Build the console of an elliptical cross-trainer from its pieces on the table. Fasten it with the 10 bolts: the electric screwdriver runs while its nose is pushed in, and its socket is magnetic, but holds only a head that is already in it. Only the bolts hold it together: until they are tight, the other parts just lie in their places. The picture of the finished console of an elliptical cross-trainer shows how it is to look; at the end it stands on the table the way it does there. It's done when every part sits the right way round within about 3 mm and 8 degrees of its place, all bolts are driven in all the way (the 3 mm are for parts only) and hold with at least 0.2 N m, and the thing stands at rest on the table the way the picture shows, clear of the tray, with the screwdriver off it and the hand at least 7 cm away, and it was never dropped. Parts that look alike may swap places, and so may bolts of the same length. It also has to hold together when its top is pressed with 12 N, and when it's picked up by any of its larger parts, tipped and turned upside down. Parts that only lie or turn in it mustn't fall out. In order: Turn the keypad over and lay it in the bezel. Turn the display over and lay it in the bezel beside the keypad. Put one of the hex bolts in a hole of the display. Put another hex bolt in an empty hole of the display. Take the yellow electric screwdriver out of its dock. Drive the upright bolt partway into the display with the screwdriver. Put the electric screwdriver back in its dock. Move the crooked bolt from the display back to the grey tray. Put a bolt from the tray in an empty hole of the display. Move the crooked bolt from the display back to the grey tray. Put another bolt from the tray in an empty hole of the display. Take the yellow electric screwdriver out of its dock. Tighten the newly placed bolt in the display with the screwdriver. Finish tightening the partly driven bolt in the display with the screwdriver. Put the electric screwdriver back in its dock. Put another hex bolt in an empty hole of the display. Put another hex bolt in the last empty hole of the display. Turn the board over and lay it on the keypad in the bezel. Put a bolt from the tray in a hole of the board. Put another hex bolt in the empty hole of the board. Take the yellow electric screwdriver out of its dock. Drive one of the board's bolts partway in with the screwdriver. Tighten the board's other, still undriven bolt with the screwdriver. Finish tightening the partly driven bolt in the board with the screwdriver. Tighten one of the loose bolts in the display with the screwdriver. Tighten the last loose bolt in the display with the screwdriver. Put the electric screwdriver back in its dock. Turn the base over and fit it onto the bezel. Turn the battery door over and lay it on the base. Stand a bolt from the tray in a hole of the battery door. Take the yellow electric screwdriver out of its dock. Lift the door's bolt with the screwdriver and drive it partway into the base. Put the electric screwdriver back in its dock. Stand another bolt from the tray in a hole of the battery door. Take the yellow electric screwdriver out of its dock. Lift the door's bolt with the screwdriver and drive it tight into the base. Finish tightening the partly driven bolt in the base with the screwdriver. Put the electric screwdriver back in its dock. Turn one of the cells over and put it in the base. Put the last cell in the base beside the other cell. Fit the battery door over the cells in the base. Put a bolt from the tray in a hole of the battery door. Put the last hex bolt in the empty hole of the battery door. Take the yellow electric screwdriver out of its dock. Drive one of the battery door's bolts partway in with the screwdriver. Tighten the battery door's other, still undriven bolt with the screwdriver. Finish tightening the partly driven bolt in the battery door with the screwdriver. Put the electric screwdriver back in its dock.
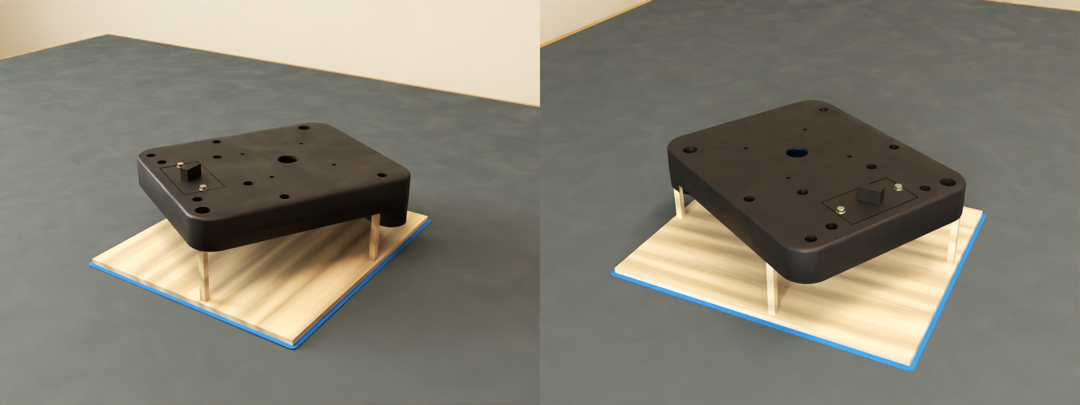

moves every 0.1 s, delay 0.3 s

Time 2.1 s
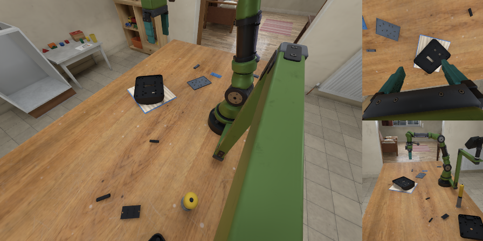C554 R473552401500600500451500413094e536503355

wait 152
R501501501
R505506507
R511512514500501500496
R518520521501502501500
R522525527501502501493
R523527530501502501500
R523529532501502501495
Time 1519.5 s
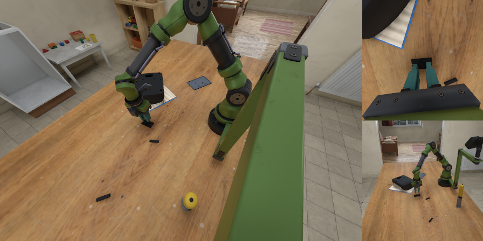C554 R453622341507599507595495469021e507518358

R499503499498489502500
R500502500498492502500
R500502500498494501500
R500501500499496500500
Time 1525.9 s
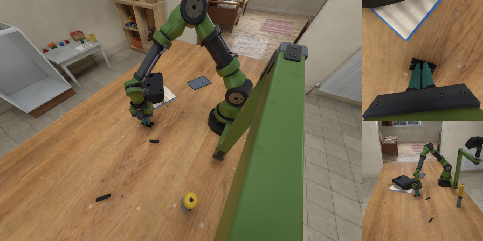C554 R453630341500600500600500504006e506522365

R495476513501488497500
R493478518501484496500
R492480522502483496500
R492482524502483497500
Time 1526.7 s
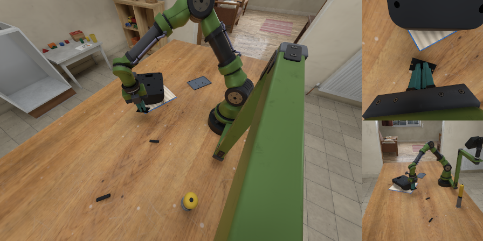C554 R448613353506600504593493537006e511519367

R491484542501486501500
R493487545499490502500
R495490547498495502500
R498494545497499502500
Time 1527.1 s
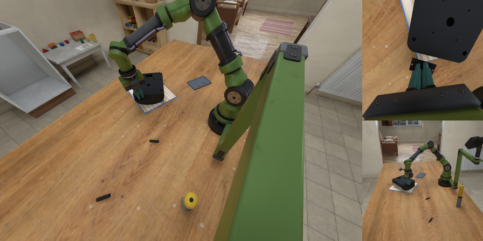C554 R445606368505600508581492558006e513519371

R500499541496503502500
R501505530496504502500
R502510518
R501512508499501501500
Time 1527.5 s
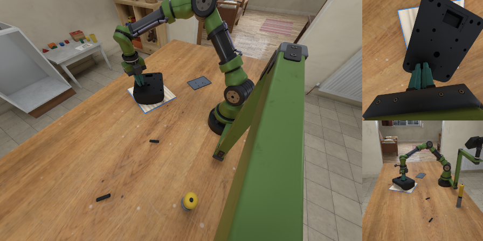C554 R443602388502600504578496563006e516521378

R501510502
R501508500
R500505500
R500503500
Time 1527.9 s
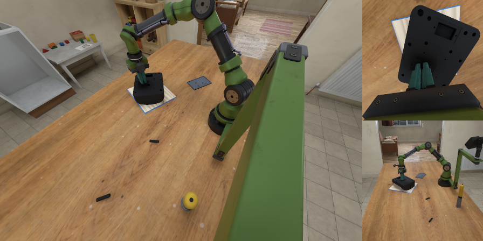C554 R443606395500600500580500560006e516524383

hold
hold
hold
hold
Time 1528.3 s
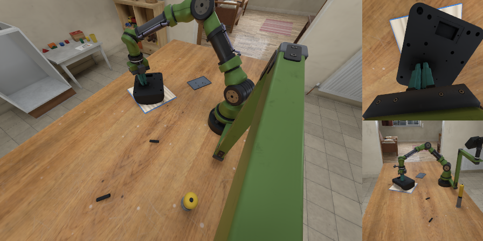C554 R444608395500600500580500560006e516525384

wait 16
R500501500
R499503501
R500504501
R500504500
hold
R500501500
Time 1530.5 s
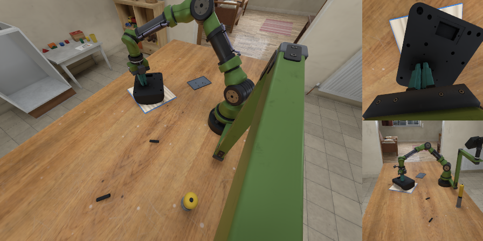C554 R443609395500600500580500560006e516525384

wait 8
R501501500500500500514
R501501500500500500510
hold
R500501500
hold
hold
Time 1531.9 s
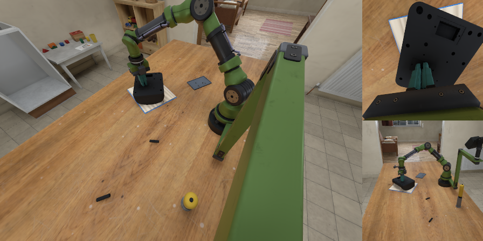C554 R443609395500600500580500560006e516525384

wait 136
R500498500
R499494500
R500489501501501500500
R502487503501503499500
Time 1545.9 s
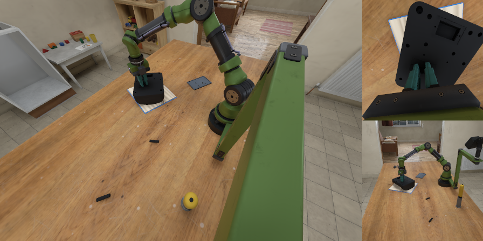C554 R444610395500600500580500560016e516525384

R507489508503505498500
R513494512504509496500
R517497515506512495504e504496498
R519498517507514494500
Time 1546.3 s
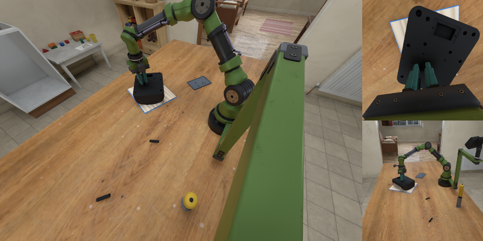C554 R444606396500600501581499559016e516524383

R520499518507515494500
R520499518507515494497
R522499518508515494500
R523499516508515494500
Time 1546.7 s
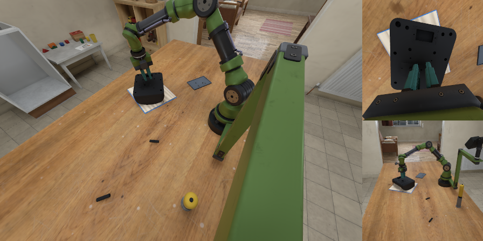C554 R451604402508599509589489544020e518522381

R523500515507515493508
R522500514507515493500
R522500514508515494500
R523501513508515494500
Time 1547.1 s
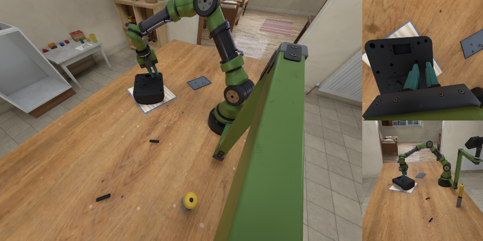C554 R460603410520597517595477520017e518520380

R524501513507515494500
R523501512507515494500
R523501511507515494500
R524502510507515493505
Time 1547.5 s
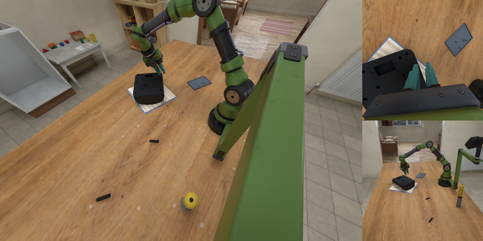C554 R471604416535591521594466491018e518520379

R524502510508515493500
R523503509508515494500
R524504508507515494500
R524505507507515494500
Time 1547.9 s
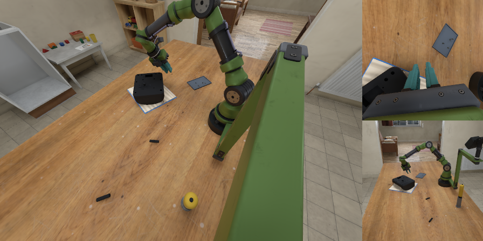C554 R481604421547586521586460469018e517521379

R524504507507515494500
R523503506507515494500
R523503505508515494500
R523503504508515493503e499506507
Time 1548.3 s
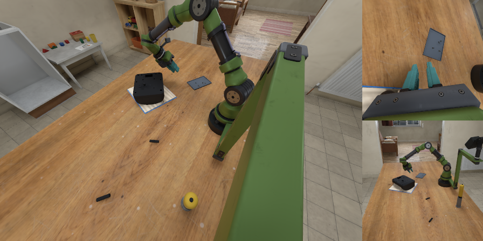C554 R491606425559578518573458446023e516522380

R523503503507515493500
R522504502507515494500
R522505502507515494495
R522505502507515494500
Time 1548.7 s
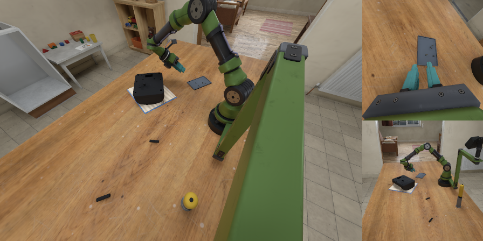C554 R502607427570570512554459426023e515524382

R522505502508515494500
R522506501508515494505
R522507501507515494500
R522507500507515494500
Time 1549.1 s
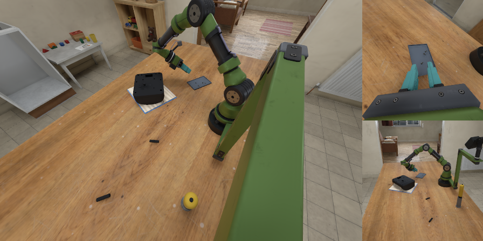C554 R511609428578563502531464412026e514527385

R522506499507515494500
R522506498507515494500
R521507498507515494500
R521508497507515494500
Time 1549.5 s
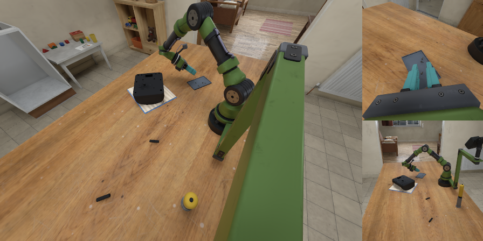C554 R521612428582556490507473404021e514531389

R520509497508515494500
R520511496508515494500
R518512496507514494500
R516511496506513495500e508509512
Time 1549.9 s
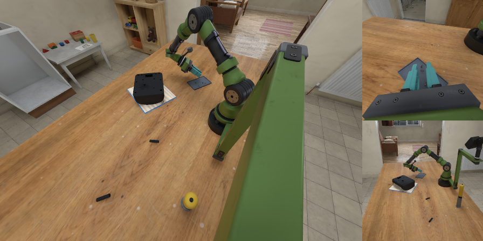C554 R531615427583550477482484403021e515534393

R512511497504509497500
R506510498502505498500
R502508499501502499500
R501505500
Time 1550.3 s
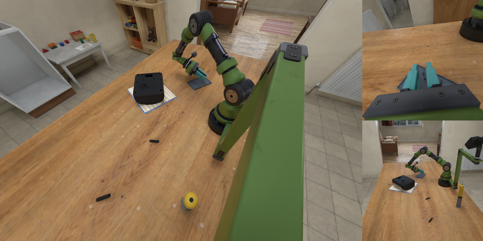C554 R539620426581546464461497408021e518538398

R500503501
hold
R500500500
hold
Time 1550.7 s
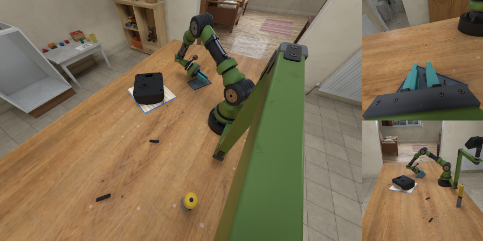C554 R541624425580545461456500410021e518541400

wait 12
R500501500500500500490
R500503500
R499505500500499500489
R499506500
